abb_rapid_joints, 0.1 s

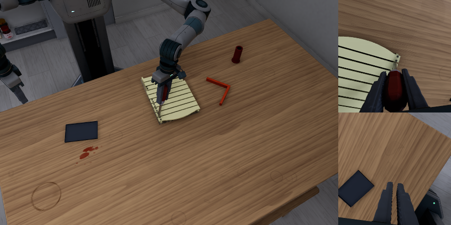R joints 112 70 -109 121 -82 88 -61, 484 -399 217, 0 0 -100, -94 -35 0, 10. L joints 75 31 -71 90 -101 90 76, 685 136 143, 9 -18 -98, 34 -92 20, 32. Torso joints 672. Base. Camera 1363 -197 1133, -50 27 -82, 46 89 2
T_ROB_R: MoveAbsJ [112.2,70.1,-108.6,120.5,-82.3,88.3,-61.3], vmax, fine, tool0;
T_ROB_R: g_MoveTo 9.5;
T_ROB_L: MoveAbsJ [75.3,31.4,-70.7,89.8,-101.0,89.6,75.5], vmax, fine, tool0;
T_ROB_L: g_MoveTo 31.7;
Set_torso [672.3];
Set_base [0.0,0.0,0.0];

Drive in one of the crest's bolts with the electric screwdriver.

T_ROB_R: MoveAbsJ [112.2,70.2,-108.6,120.7,-82.4,88.3,-61.2], vmax, fine, tool0;
T_ROB_R: g_MoveTo 9.8;
T_ROB_L: MoveAbsJ [79.0,25.6,-74.1,84.4,-101.7,95.9,76.6], vmax, fine, tool0;
T_ROB_L: g_MoveTo 0.0;
Set_base [-0.1,0.1,0.0];
